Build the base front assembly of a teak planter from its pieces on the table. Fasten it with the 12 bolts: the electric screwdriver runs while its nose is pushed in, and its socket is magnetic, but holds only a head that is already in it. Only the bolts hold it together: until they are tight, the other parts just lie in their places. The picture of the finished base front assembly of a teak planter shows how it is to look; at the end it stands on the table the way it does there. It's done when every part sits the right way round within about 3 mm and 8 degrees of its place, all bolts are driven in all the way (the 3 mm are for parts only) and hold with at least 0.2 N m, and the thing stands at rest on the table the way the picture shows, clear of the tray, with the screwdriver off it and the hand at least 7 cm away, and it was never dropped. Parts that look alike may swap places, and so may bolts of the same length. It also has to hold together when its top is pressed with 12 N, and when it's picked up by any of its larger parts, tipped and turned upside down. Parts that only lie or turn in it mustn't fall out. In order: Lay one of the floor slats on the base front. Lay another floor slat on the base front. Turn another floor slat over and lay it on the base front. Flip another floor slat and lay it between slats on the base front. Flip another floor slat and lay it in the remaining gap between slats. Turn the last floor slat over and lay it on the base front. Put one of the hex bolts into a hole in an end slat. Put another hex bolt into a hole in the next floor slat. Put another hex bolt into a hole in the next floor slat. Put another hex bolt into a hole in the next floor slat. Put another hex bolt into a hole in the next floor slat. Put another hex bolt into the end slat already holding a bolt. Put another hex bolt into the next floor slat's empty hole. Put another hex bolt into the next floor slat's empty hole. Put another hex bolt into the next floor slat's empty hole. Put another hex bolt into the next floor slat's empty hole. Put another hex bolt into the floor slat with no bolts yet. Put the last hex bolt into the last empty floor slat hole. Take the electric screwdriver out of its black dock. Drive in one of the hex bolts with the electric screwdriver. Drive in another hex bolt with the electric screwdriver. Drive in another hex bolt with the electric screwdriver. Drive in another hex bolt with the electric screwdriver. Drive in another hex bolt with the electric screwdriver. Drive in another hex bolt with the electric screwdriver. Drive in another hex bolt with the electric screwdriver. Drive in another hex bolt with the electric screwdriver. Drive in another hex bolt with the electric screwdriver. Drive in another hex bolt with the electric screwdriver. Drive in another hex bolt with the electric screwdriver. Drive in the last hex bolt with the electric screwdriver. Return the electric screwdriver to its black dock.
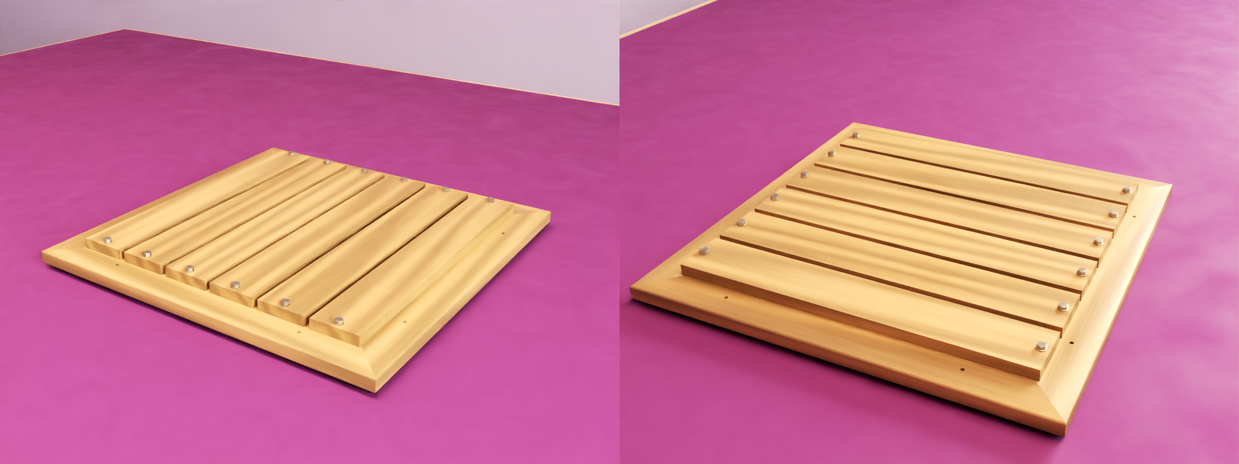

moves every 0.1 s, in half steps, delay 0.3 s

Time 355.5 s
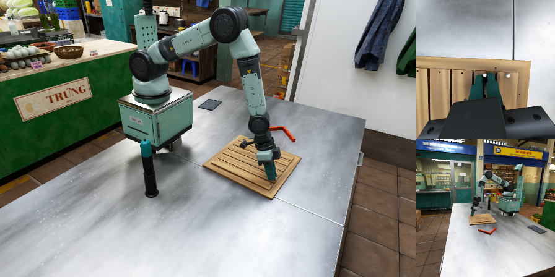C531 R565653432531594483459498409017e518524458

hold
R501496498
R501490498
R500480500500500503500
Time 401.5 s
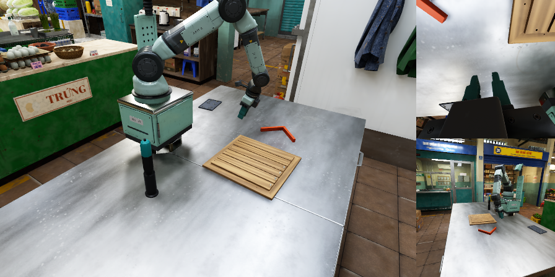C531 R545639535474594521450506414025e521514504

R466498593511500515500
R463500594513498516500
R463502594513498516500
R463504594513500516500
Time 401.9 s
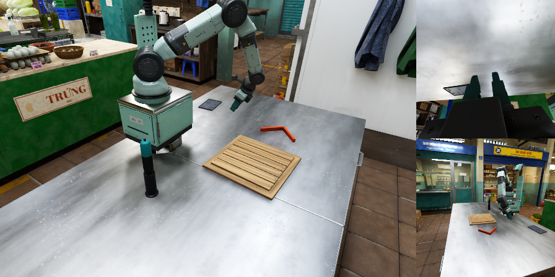C531 R537638556463588529449507414025e522518511

R464504592513500516500
R463506594513500516500
R463508594513498516500
R466510596513500516500
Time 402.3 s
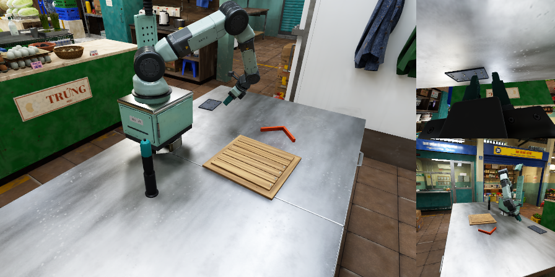C531 R530639574453581536449508414025e525526518

R470508591511500515500
R467506592513498516500
R463508594513498516500
R464514589514500515500
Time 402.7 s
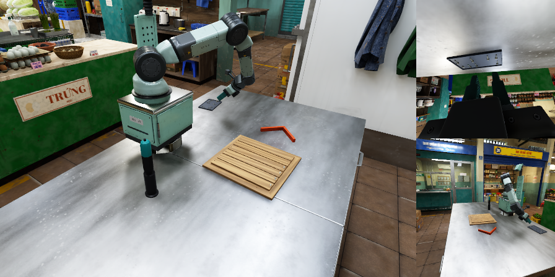C531 R521641598442569543448509415025e527537526

R468518583514500515500
R473520572511500515500
R476522561510500514500
R487526535509500509500
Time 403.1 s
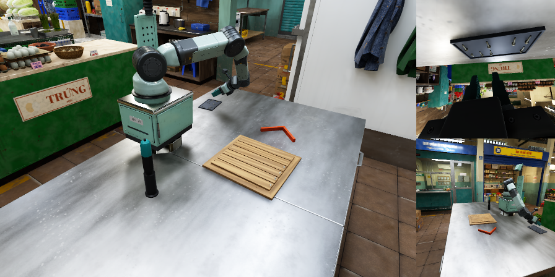C531 R513643617434557548449511415025e526551536

R494528515507500505500
R499518504503500502500
hold
hold
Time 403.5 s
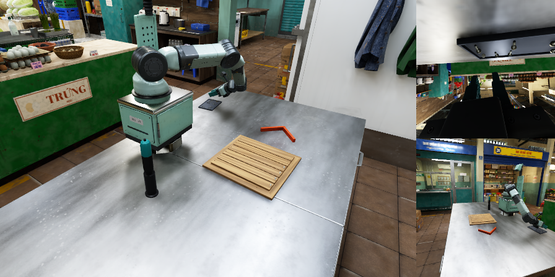C531 R509648628429548551448512415025e523566543

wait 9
R500500500500500500487
R500506497
R501514496499502502500
R502520497
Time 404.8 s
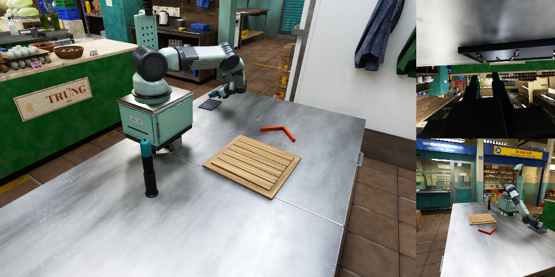C531 R509650629428547551448513416025e523569544

R504522498
R501520498
R500516497
R500508500
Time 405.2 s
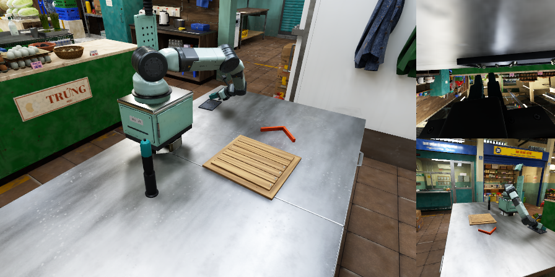C531 R509653628428547552447512416012e523571544

hold
R500500500
R500500500500500500488
hold
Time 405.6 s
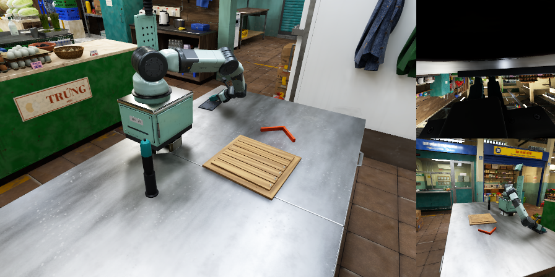C531 R509656628428547552447512416012e523574544

hold
hold
hold
hold
hold
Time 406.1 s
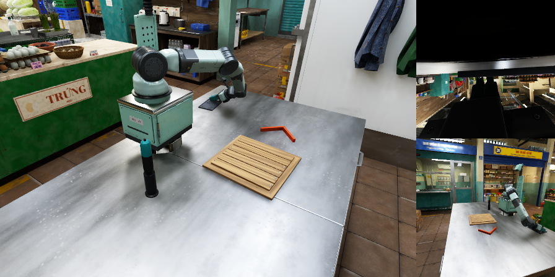C531 R509656628428547552447512416006e523574544

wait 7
R500498500
R498484499498500499500
R501468496496500495500
R508456481494502491500
R515452462491502489500
R528458436487502484500
R539472417486502482500
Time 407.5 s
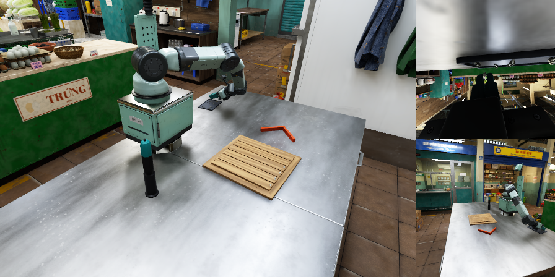C531 R510651627430550551447512416006e523569543

R545478405487502484500
R543482401487500484500
R543486405486500482500
R544488406486500482500
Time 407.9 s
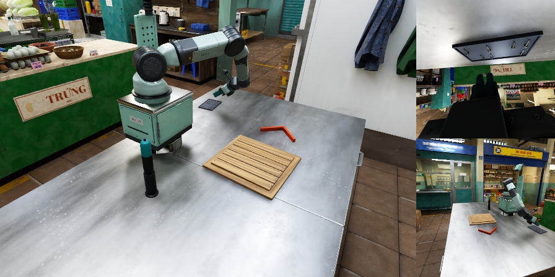C531 R516643612438562548446511416006e526550536

R543488408487502484500
R542490410487502484500
R543492408486500482500
R542492410486500482500
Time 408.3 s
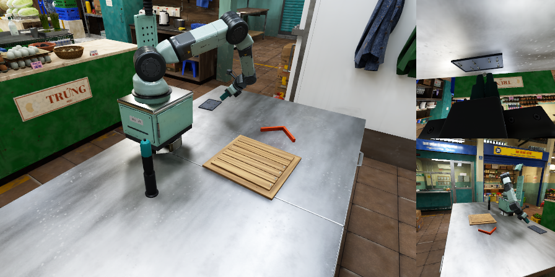C531 R526640591447574542447510416006e527536526

R542492407486502482500
R538492409487502484500
R540494409487502484500
R543496408487500484500
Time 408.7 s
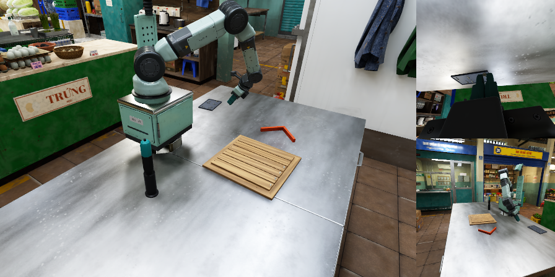C531 R536638571458584534447508416006e524525518

R543498405487500484500
R544498404486502482500
R543496401486502482500
R541496401486500482500
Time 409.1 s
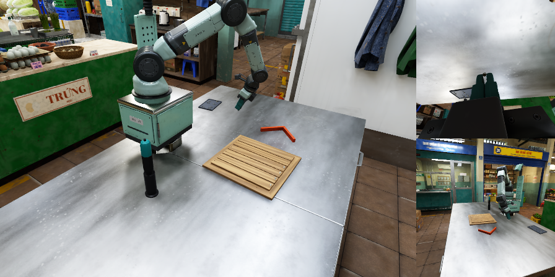C531 R545637550470592527447507415006e522518511

R539496403487500481500
R538498405487502484500
R537500406487502484500
R539500407486500482500
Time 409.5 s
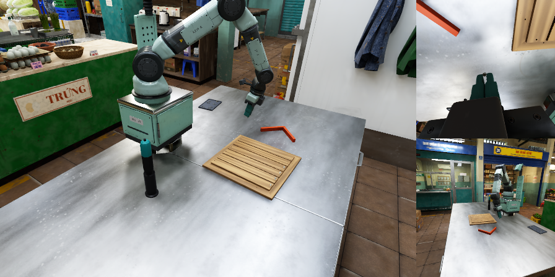C531 R554636529483597517447506415006e520513505

R539504407486500482500
R539506410488502482500
R540506406488502482500
R541506404486500482500
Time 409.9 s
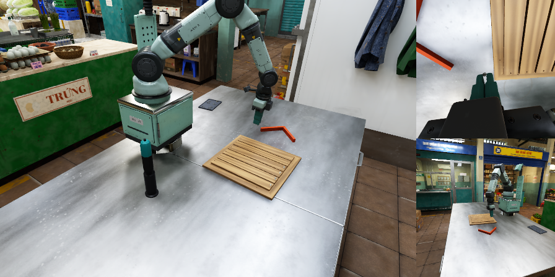C531 R563636508496600507447504415006e519511500

R541506404486500482500
R540504409486500482500
R543508408487500481500
R544514414488502482500
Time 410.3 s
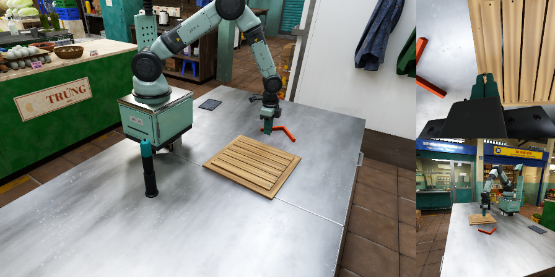C531 R572638487509600498447503415006e520512494

R540516420487502484500
R534516431489500485500
R521520456491500489500
R511524478493500490500
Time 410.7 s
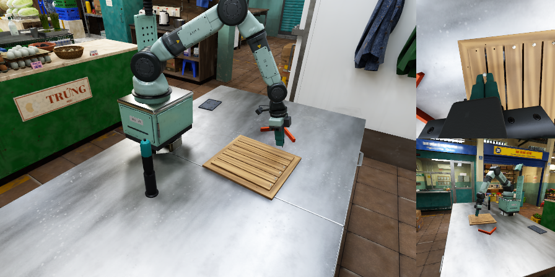C531 R580639470521597490447502415006e522516488

R502516494
hold
hold
R502500501
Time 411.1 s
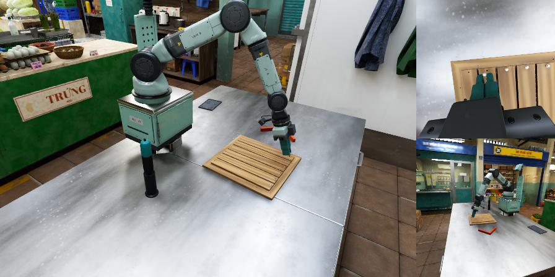C531 R585644459530594483447501415006e525521486

hold
hold
hold
hold
hold
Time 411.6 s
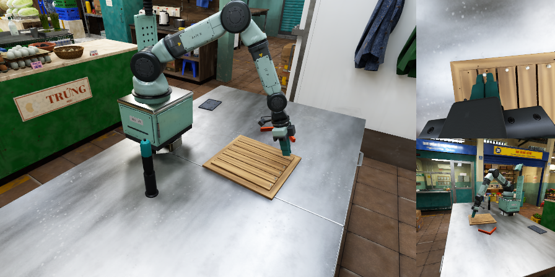C531 R585645459531594483447501415006e525522486

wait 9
R498508499
R498518496
R500522497
R501522498
R500520500
R500518500
R500512500
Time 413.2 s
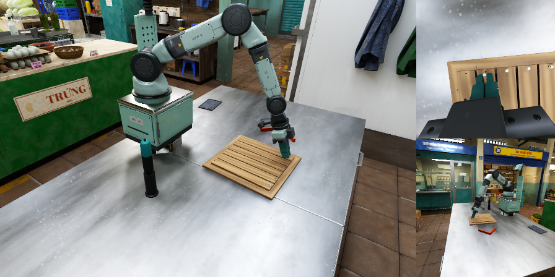C531 R585648459530594483447501415006e526524485

R500508500
R500504500
R500504500
R500504500
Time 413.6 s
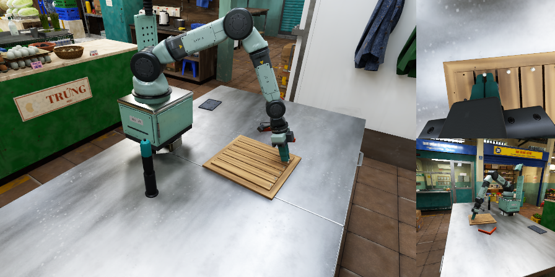C531 R585652459530594483447501415006e528527485

R500504500
R500504500
R500506500
hold
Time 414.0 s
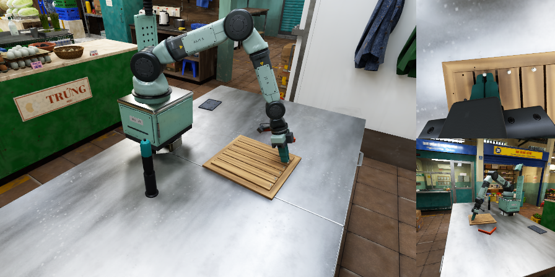C531 R585653459531594483447501415006e528528485

R500506500
hold
R500504500
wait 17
R498502499
R498500499500500500514
R498500499500500500505
hold
hold
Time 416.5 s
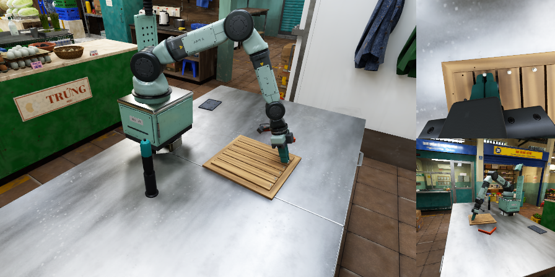C531 R585653459531594483447501415006e528528485

hold
hold
hold
hold
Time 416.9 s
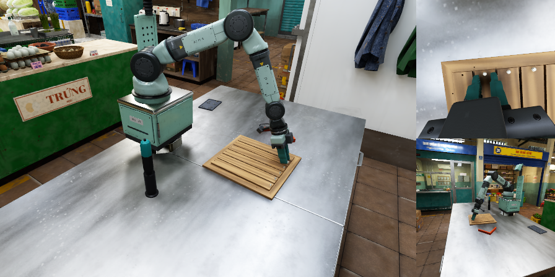C531 R585653459531594483447502415020e528528485

hold
hold
hold
R500494500
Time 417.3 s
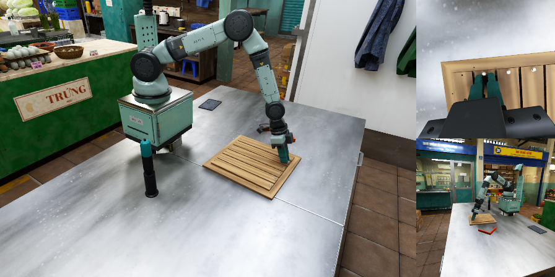C531 R585653459531594483447501415011e528528485

R500486500
R500478500500494503500
R499474502504488505500
R494470508505482506500
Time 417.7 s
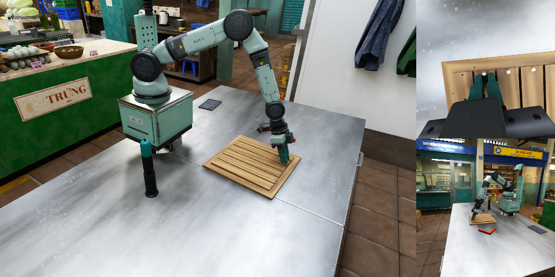C531 R585652459531594483447501415011e528528485

R487470518506476509506
R476474530506470512500
R468480541507468515504
R465484549507466515500
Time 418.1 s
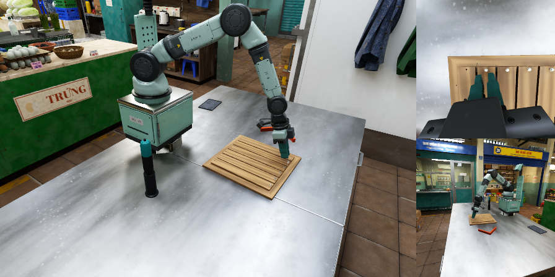C531 R584646460529595488457502410011e525523481

R467488550504468515500e490482500
R467492553504468515503
R466494555504466515505
R465494553501466516500
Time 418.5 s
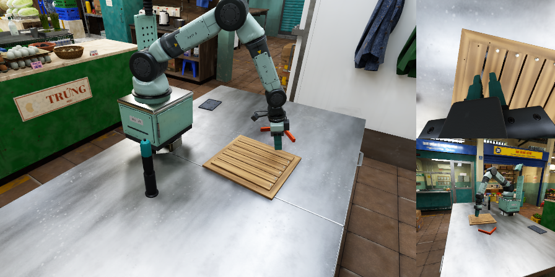C531 R577642469520598498480503402016e520517475

R465494553501466516500
R467494553501468516500
R466494555498466516503
R465496556498466516500
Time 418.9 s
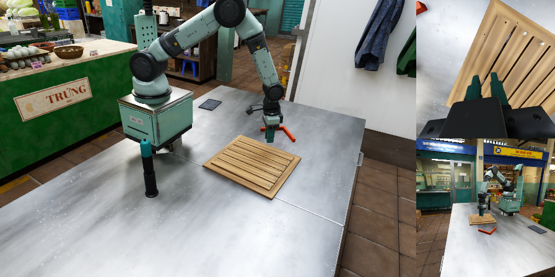C531 R569640481508600503505503400021e519514477

R466498555498468516500
R465498556497466515500
R469498547495470514500
R480498528497482508500e503502510
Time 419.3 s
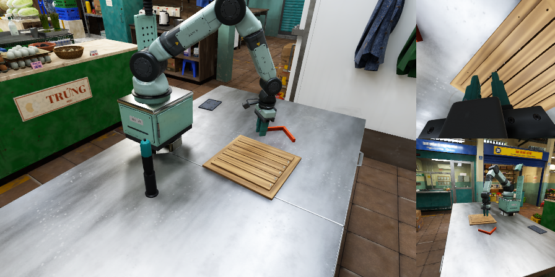C531 R562639493496600503530504405024e519513482

Re502506477
R500500500e501510461
R499500504499498502504e502510470
R487500525497486508500
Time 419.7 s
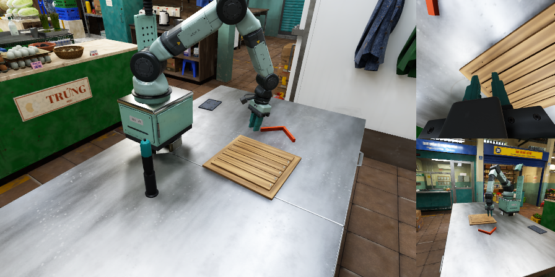C531 R556639501488599499546505411024e520513488

R475500546495472511500
R467500553494466513497
R466500552492466514500
R466502552491468513500
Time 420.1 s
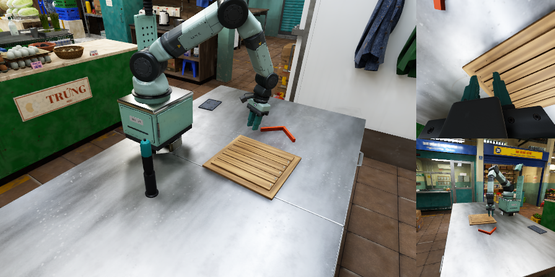C531 R555639503485599497550505413028e521515483

R467500553490466510500
R467500553490466510500
R468500556489466512500
R467500557487466511500
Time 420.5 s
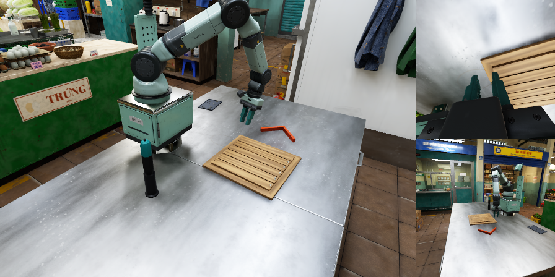C531 R548639515478597487570506429025e523516493

R465502556487468508500
R467500557487468508500
R469500557487466508500
R472500556487466505500
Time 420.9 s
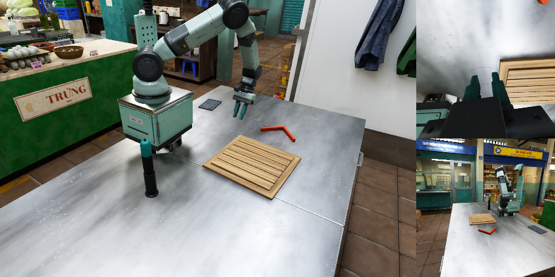C531 R540639528476593471587507451025e523518507

R471500558487466505500
R469500557487466505500
R468502556485466504500e484524564
R469504554484468501500
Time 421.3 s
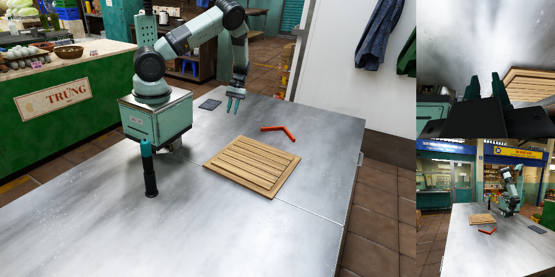C531 R533639541481588456596508474025e522522522

R462504557484466501500
R465500556487466501500
R466500559486466500500
R468500558484468498500
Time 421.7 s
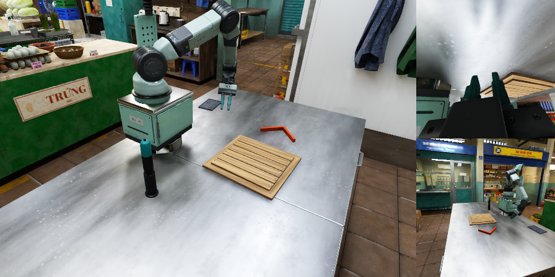C531 R526639553492582443600509498025e518527537

R469504557486468500500
R469506557487466498500
R469508557486466495500
R466510559486466495500
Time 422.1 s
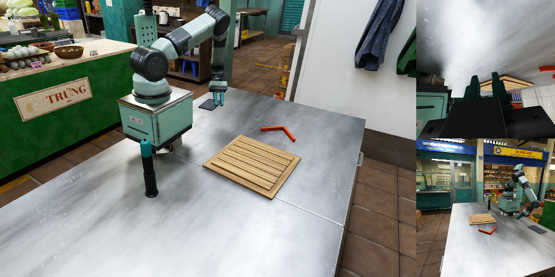C531 R518639566508574434597510523025e510532552

R464512561486466495500
R467512560487466494500
R467510560487466491500
R469510557487466491500
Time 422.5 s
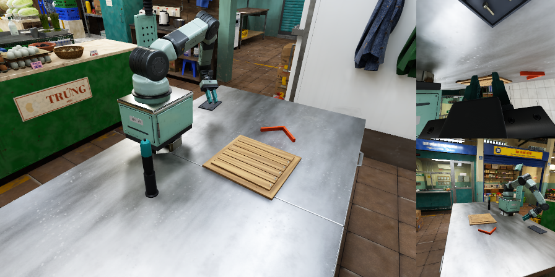C531 R511641579528567431588511546025e499539565

R469510554489466492500
R469512551490466490500
R472514546490468490500
R476518537491472491500e459534520
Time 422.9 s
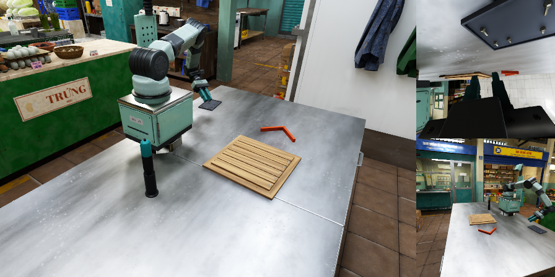C531 R504644592549558435574512566025e486548576

R485520524493476493500e477534511
R495520514496482495500
R498516506498488496500
R499510502
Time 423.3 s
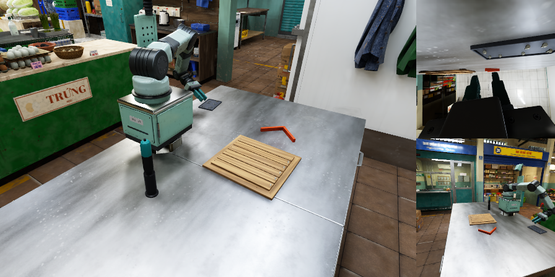C531 R498647601566549444559512580025e474555582

R500504500500498500500
hold
hold
hold
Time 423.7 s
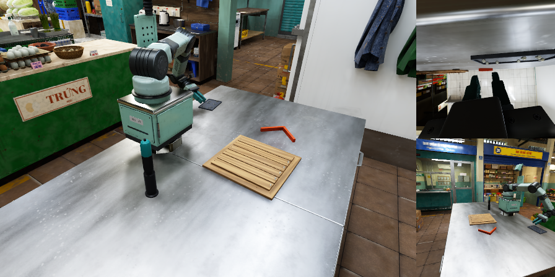C531 R497650602572547448553513584025e471559584

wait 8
R500502500500500500487
R501510498500502500500
R501518496500506500500
R501520496
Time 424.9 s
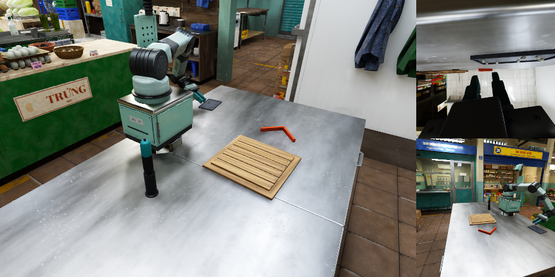C531 R498650602572547448552513584025e471559583

R501522498502502501500
R500520500e506518499
R500514500
R500508500e507512497
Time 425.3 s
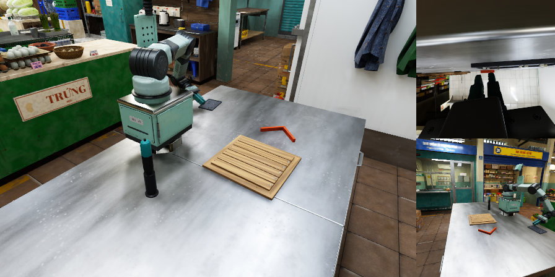C531 R498654601570547446555512583012e471562584

hold
R500500500
R500500500500500500488
hold
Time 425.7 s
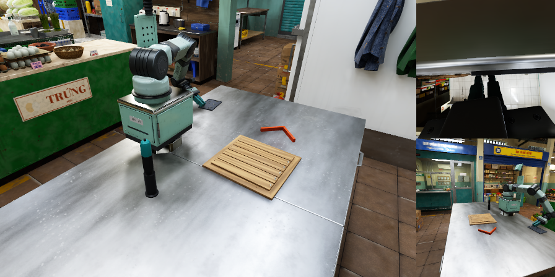C531 R498656602570548447555512583012e472565583

hold
hold
hold
hold
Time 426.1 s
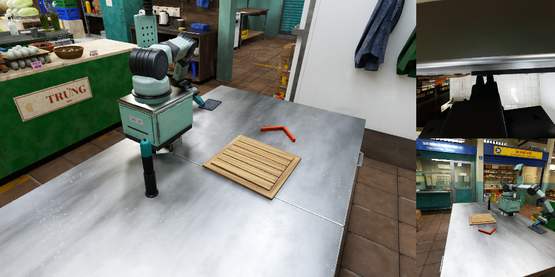C531 R498656602570548446555512583006e473566583

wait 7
R500492500
R500478500503502502500
R506462492505508506500
R519456474507512510500
R537458455511516513500
R550470440511518515500
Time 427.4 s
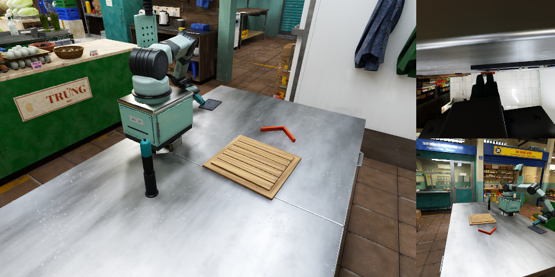C531 R498653601569549447556512582006e473563583

R560478430514518515500
R563480425514518515500e583438431
R563482425514518515500
R563484422517518514500
